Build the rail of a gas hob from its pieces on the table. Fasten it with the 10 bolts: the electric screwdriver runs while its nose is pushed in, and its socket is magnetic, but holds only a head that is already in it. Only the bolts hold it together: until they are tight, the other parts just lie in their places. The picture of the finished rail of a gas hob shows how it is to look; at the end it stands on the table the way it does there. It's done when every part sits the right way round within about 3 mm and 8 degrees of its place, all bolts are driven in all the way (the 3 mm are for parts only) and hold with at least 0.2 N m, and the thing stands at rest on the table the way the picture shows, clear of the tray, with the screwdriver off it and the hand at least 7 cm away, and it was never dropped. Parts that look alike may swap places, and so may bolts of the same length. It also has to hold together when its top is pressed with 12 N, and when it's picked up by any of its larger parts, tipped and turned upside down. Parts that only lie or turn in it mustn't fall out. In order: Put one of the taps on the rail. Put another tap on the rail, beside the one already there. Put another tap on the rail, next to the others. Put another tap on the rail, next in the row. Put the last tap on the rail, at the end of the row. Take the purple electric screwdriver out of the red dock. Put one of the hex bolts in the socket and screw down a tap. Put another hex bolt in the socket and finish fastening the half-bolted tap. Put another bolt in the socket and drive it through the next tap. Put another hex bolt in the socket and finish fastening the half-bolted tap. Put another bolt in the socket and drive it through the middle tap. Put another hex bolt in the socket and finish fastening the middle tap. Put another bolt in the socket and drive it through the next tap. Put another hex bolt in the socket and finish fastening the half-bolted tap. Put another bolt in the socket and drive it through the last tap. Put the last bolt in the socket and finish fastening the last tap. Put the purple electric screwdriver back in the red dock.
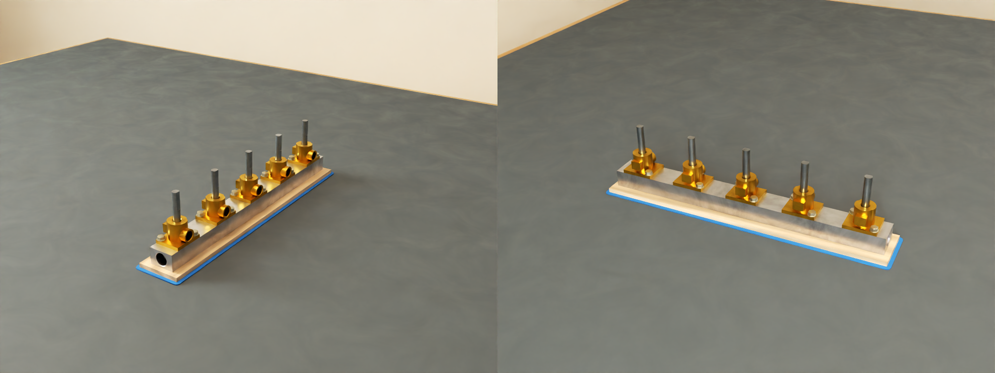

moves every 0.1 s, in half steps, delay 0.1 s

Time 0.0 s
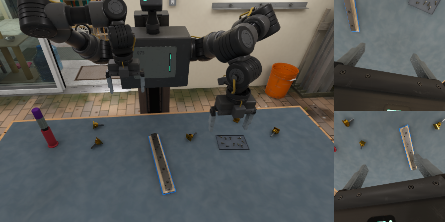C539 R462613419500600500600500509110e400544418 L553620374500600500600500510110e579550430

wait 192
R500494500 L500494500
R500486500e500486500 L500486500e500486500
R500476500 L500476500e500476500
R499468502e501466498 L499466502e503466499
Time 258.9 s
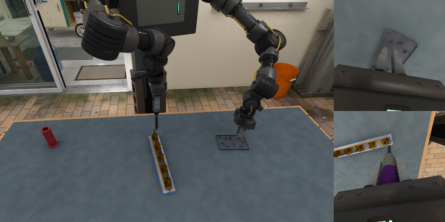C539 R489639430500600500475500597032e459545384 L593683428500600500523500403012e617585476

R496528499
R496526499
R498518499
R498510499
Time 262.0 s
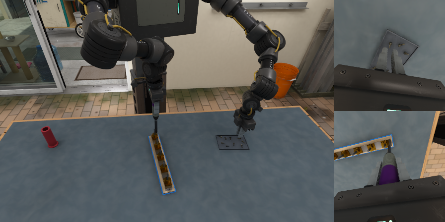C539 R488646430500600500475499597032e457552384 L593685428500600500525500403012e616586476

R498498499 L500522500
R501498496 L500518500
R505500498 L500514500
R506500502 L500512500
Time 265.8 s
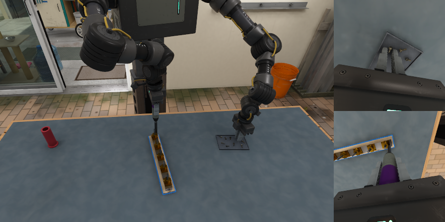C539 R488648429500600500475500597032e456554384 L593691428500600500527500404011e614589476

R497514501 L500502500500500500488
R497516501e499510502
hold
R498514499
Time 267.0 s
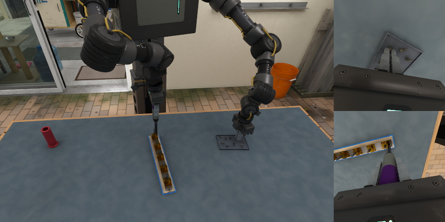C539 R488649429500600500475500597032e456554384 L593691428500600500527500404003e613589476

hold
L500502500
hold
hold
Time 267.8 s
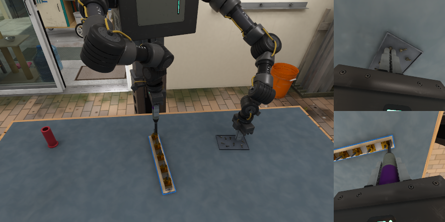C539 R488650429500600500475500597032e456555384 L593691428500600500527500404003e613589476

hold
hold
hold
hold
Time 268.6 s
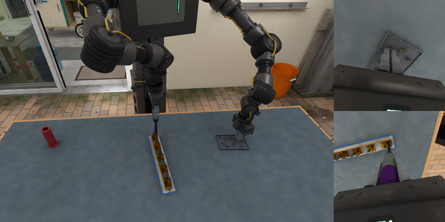C539 R488650429500600500474500597031e456555385 L593691428500600500527500404003e613589476

hold
hold
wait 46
R500496500 L500492500
R499482502 L500476500
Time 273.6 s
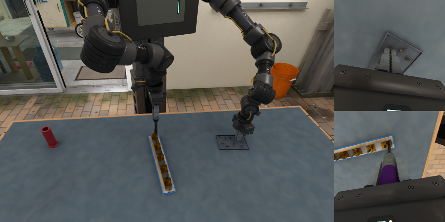C539 R488650429500600500475500597031e456555384 L593691428500600500527500404003e613589476

R499460502 L488464493499514504500
R500440504 L473464487495536509500
R509428493501500496500 L457472483492556514500
R521428480504500491500e470436484 L449482482489566517500
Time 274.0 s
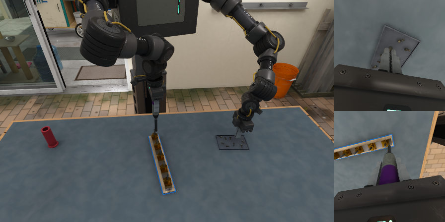C539 R489640429500600501475500597031e457546383 L588685426495600498507498400003e616586476

R533444453507502481500 L446488479485570518500e506486490
R546466430510500474500 L447490477481570516500
R551484412512500470500e388504480 L446492479479570515500
R552484409512500468500 L447486477480570514500
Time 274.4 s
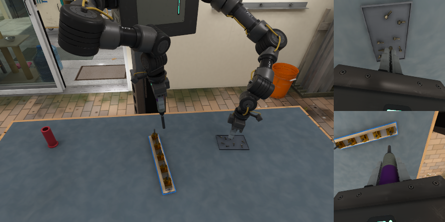C539 R496632420513599506475497597031e446541380 L579683423483598493466487407003e617584474

R548486414512502470500 L445488481476570512500
R545486423510502474500 L445490481473568513500
R540486434507500477500 L445488481470568512500
R534490446505500481500e468508500 L448488480468566511500
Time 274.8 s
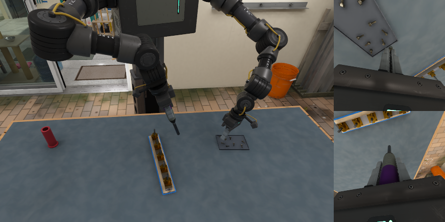C539 R505629403531594514475494597031e429543379 L568680419470595488430470435003e616582472

R524492460504500484500 L448486480466564510500
R515494472504500489500 L447486482464564510500
R510494485 L445484481462564509500
R504498495 L447486482461562506500
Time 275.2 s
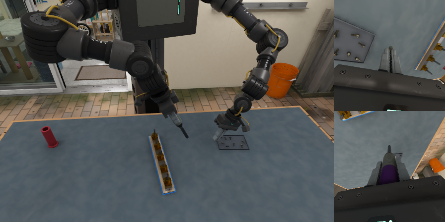C539 R510628396540590517474493596031e424545379 L556678414456588483413453487003e615582470

L448486480457562507500
L448488480455560506500
L448488480453558505500
L446486479452556503500
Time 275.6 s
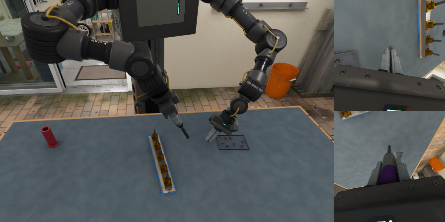C539 R510628395540590517474493596031e424545379 L546675410444580478419454536003e613583468

R499498502499500497500 L446484479447554503500
L447486482447554503500
L451486483448550501500
L453486482451544500500
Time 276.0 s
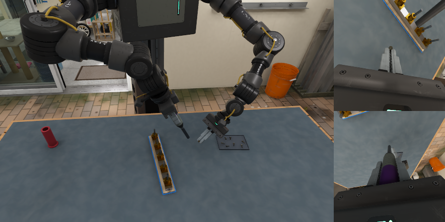C539 R510628396541590516474494596031e424546379 L537673407435572475438470572003e611584466

L459488484457536501500
R498498499 L466492487463530501500e484502485
L474492490470522499500
L483494494478516500500
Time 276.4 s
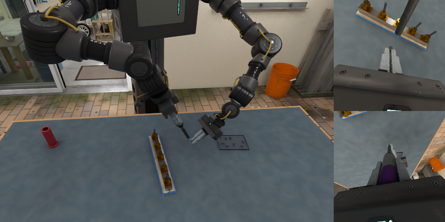C539 R510628395541590516474494596031e423546379 L529670403428563471459495591003e607584462

L490498498
L496500499496504500500
hold
hold
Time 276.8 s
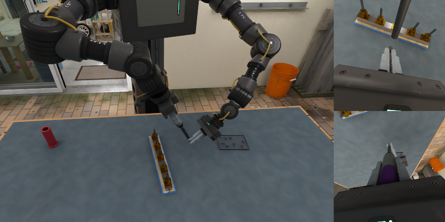C539 R510628395541590516474494596031e423545379 L528670403427562471463500593003e606585462

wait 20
R502502501
R503512503
R505522504
R505524504
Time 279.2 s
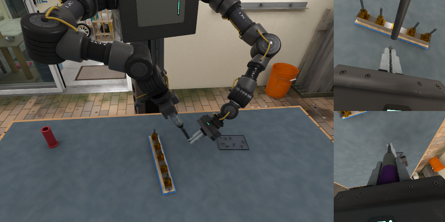C539 R510630396541590517474494596031e424547379 L528670403427562471463500593003e606585462

R506520502
R504512501
R504508501 L499498502
R503506503
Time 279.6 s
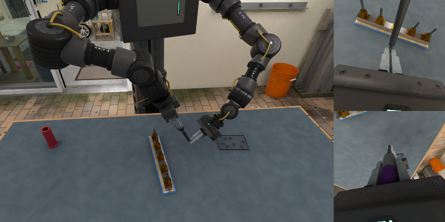C539 R511634396541590517474494596031e425549379 L528670403427562471463500593003e606585462

R503504503
R504500501 L500498500
R503500503498496499500
R499500504494488498500
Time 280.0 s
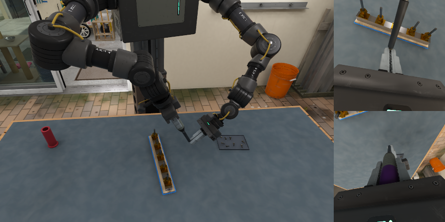C539 R512634396541590516474494596031e426550379 L528670403427562471463500593003e606584462

R496502505491480496500
R494504498489472496500e500492500
R498504493485466494500
R505502493483460494500
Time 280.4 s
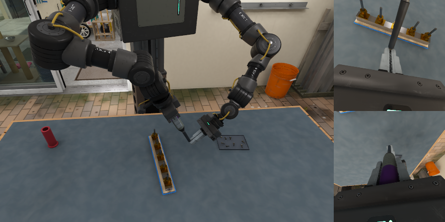C539 R512635396541589517460501592031e426549379 L528670403427562471463500593003e606584462

R506500500477456493500
R506498507473450492500
R503500510468438488500e511482498
R499502504463424486500
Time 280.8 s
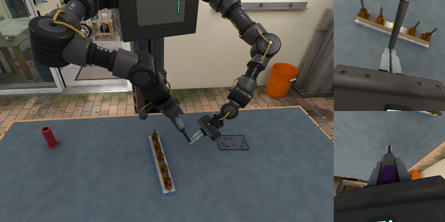C539 R512635396541590517437514577031e427548379 L528670403427562471463500593003e606584462

R498502499459410484500
R499502497455402483500
R503502499451398481500e518476498
R502500501451398481500
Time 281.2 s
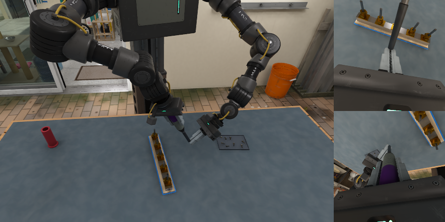C539 R512635396541590517410537523031e429544379 L527670403427562471463500593002e605584462

R502498501460416487500
R500500500477452493500
hold
R498500499498498499500
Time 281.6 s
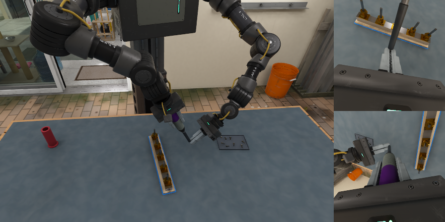C539 R512635396540590517418544463031e431540379 L528670403427562471463500593003e605584462

hold
hold
hold
hold
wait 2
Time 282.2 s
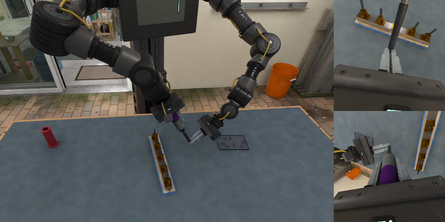C539 R512635396541590517418544463031e431540378 L528670403427562471463500593003e605584462

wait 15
L500500500500500500514
L500500500500500500512
hold
hold
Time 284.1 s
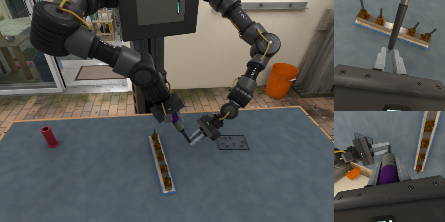C539 R512635396540590516418544463031e431540379 L527670402427562471463500593017e605584462

R500494500 L503498503
R494484500500502500500 L516494508
R485474501503508503500 L530488512504496501497
R475476510507524509500 L544488515520484503507
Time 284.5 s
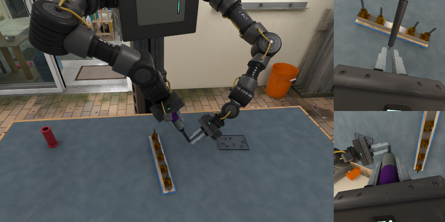C539 R511634396540590516418543464031e431539378 L530670403427562471463500593011e606584462

R471484521512540518500 L546492515537470504500
R467494530517554522500 L542498514548460503500
R466496532519562524500 L537504510554454504500
R463500535516564525500e517490500 L532506506556450505500
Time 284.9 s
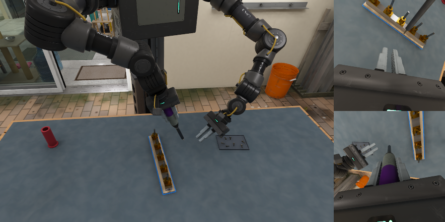C539 R504631401532594513405533499031e429537378 L539669406432568473441472576012e612581467

R466498534514564525500 L530506505554448504500
R463498535512564524500 L529508507552446503500
R463500535510566523500 L531510510551446502500
R464498533507566522500e529488503 L529506507549446502500
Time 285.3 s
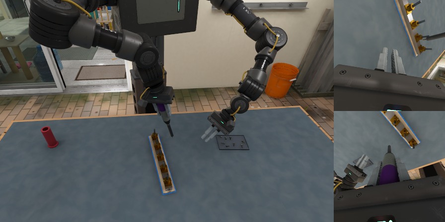C539 R498631407522597509409518537031e432535378 L544670407439575475423451542012e613580468

R464498533507568522500 L531506508549444502500e509502504
R464498533505566521500e537488504 L531506508547442501500
R463502535503568520500 L531510510547440501500e513514505
R466496532500566517500e541488505 L531500503543438499500
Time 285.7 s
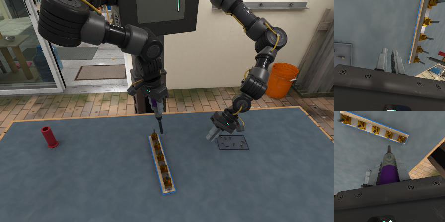C539 R491631413511599505433504574031e438534379 L550671409447582479417444493012e613580469

R464506533500564517500 L531508508543438499500
R472510528499554515500 L532502506541436499500
R478530524498542512500 L531510510539436498500
R489540517498526506500 L532506506537436497500
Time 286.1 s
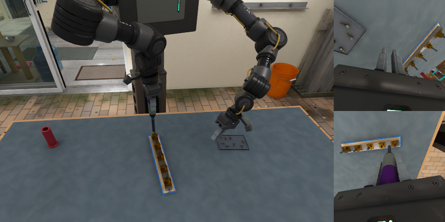C539 R484634419501600500470500596031e447535380 L557672410457588483434456439012e613581470

R496546511 L532506506536434497500
R502538505 L530506505534434496500
R501526503500500500500 L529506507533434493500e501508496
R501512503e508506501 L531504508531432493500
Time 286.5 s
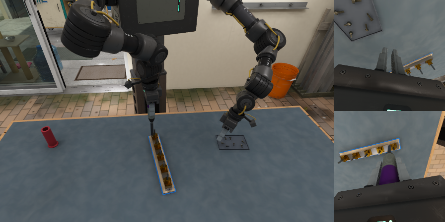C539 R484642421500600500475500597031e449543381 L563674411466593486469475408012e613583470

L531506508528430494500
L531504508526430493500
R499498502 L531508510526430493500
L532504506524430492500
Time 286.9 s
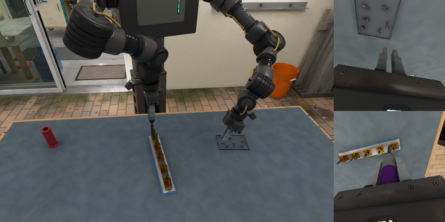C539 R484643421500600500475500597031e450543381 L570675413476597490515494401012e612584470

L532504506523428492500
L532504506519430490500
L531506508517430489500
L531506508515428489500
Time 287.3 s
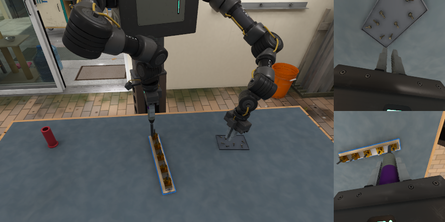C539 R484643421500600500475500597031e450543381 L576676414486599494559504420012e611586469

L531506508513428488500
L529508507511432487500
L526514506509438488500
L521520506508448490500
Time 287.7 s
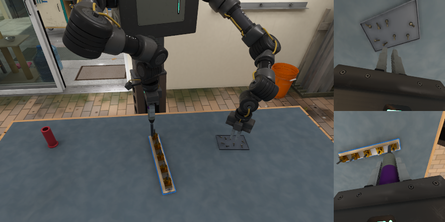C539 R484643421500600500475500597031e450543381 L581677415495600498587503451012e609588469

L519524505505458491500
L511526504502474494500e488506493
L506524502501488496500
L502514501
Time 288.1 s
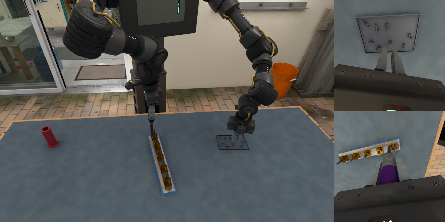C539 R484643421500600500475500597031e450543381 L584683416500600500597500475012e606590468

hold
hold
hold
hold
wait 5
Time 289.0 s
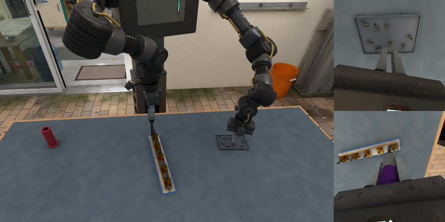C539 R484643421500600500475500597031e450543381 L585683416500600501597500475012e606590468

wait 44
R500502500 L500506500500498500500
R502508501 L500516500500496500500
R501512503 L498524499500494500500
R501512503 L499526502
R502508501 L498524499500496500500
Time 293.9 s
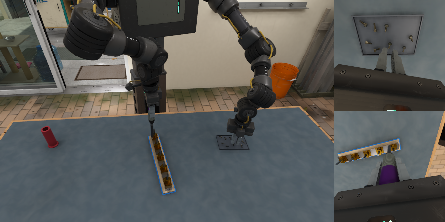C539 R484645421500600500475500597031e450545381 L585686416500600501597500477012e604592467

L500518500
R503500503 L500514500
R500498504 L499514502
R499498504 L499512502
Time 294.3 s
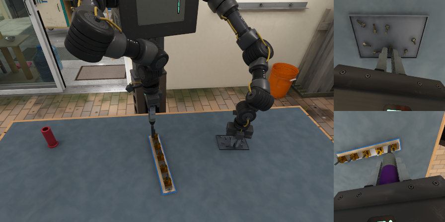C539 R485646421500600500475500597031e451545382 L584690416500600501598500479012e602593467

R494498500
R497500497
R503500497
R506500500
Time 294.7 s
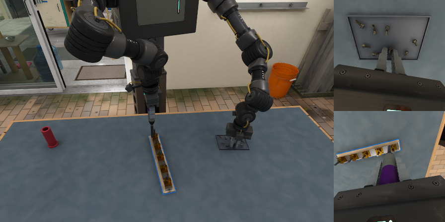C539 R484646421500600500475500597031e450545381 L584691416500600501598500479012e602593467

R504500506
R499500504
R494500498
R496498494
